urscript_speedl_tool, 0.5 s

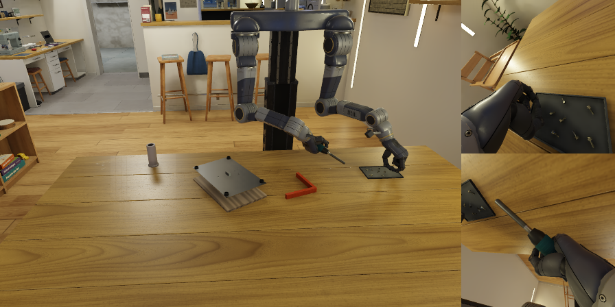R 420 591 1308, 80 2 60, -3 100 1, 0, tips 35 63 103, 20 37 69, 5 36 69, -9 31 66, -21 29 65. L 670 667 1160, 1 100 0, -65 1 76, 0, tips 18 -40 106, 20 -53 108, 6 -44 64, -10 -42 57, -21 -41 52. Base. Camera 677, -1 44 90, 100 2 0

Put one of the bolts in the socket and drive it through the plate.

speedl(in_tool([0.000, -0.020, -0.055, 0.00, 0.00, 0.00]), a=5) # right
rq_move(255) # right
set_thumb([0.000, 0.000, 0.000]) # right
set_index([0.000, 0.000, 0.000]) # right
set_middle([0.000, 0.000, 0.000]) # right
set_ring([0.000, 0.000, 0.000]) # right
set_little([0.000, 0.000, 0.000]) # right
speedl(in_tool([0.000, 0.000, 0.000, 0.00, 0.00, 0.00]), a=5) # left
rq_move(254) # left
set_thumb([0.000, 0.000, 0.000]) # left
set_index([0.000, 0.000, 0.000]) # left
set_middle([0.000, 0.000, 0.000]) # left
set_ring([0.000, 0.000, 0.000]) # left
set_little([0.000, 0.000, 0.000]) # left
set_base([0.000, 0.000, 0.000])
